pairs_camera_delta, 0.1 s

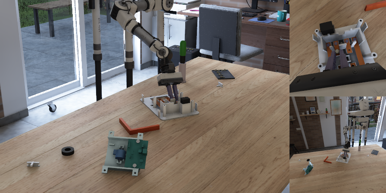R 137 11 1941, 19 95 -24, -93 9 -36, 13. Base. Camera 779, 0 -93 -37

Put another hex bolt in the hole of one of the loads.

position x=+0 y=+2 z=+1 grip=-13 | base forward=+0 left=+0 turn_left=+0.0
